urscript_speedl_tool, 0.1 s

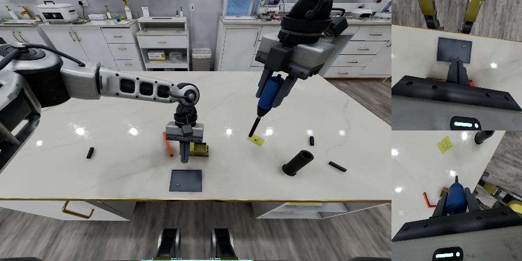R 181 185 278, 1 100 0, 53 0 -85, 37. L -37 390 226, -5 89 -45, -99 0 12, 2. Base. Head 0 48. Camera 1237, 0 74 67, 100 0 0

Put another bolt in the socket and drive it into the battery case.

speedl(in_tool([0.000, 0.000, 0.000, 0.00, 0.00, 0.00]), a=5) # right
rq_move(191) # right
speedl(in_tool([-0.027, 0.005, -0.019, 0.35, 0.30, -0.48]), a=5) # left
rq_move(255) # left
set_base([0.000, 0.000, 0.00])
set_head([0.00, 0.00])
